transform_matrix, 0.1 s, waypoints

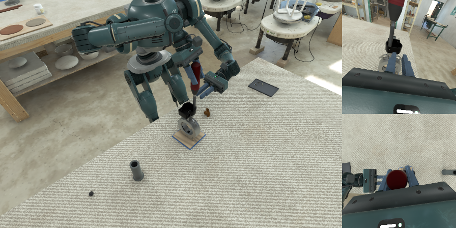R 529 -165 355, 49 10 -87, 20 -98 0, 35. L 487 -101 209, 0 -98 -20, -100 0 0, 16. Base. Camera 973 -618 836, -56 40 -73, 63 78 -5
right matrix: 0.847 0.204 0.491 0.529 0.177 -0.979 0.101 -0.165 0.501 0.002 -0.865 0.355; gripper: 0.035
left matrix: -0.003 -1.000 -0.002 0.487 -0.204 0.003 -0.979 -0.101 0.979 -0.003 -0.204 0.209; gripper: 0.016
base: 0.000 0.000 0.000

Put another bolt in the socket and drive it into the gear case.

right matrix: 0.847 0.204 0.491 0.529 0.177 -0.979 0.101 -0.165 0.501 0.002 -0.865 0.351; gripper: 0.000
left matrix: -0.001 -1.000 -0.003 0.487 -0.196 0.003 -0.981 -0.101 0.981 0.000 -0.196 0.210
